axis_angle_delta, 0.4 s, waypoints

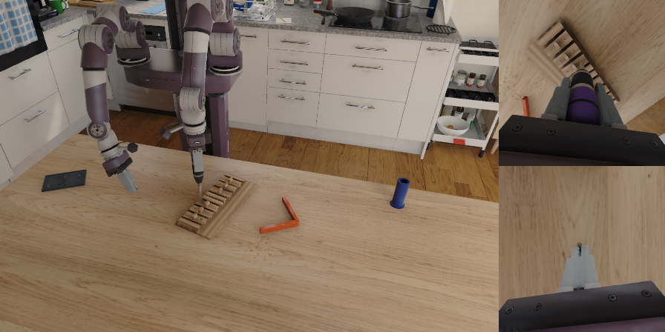R 511 -19 66, 16 41 -90, 97 10 22, 2. L 476 214 180, 1 0 -100, -89 -45 -1, 36. Base. Camera 1397 602 876, -79 -19 -58, -23 97 0

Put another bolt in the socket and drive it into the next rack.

right position: 5.0 15.5 0.4; rotation: 0.72 0.25 -0.65 28.7; gripper: 0.0
left position: 0.0 0.0 -0.2; rotation: -0.35 -0.94 0.02 0.2; gripper: 2.6
base: 0.0 0.0 0.0
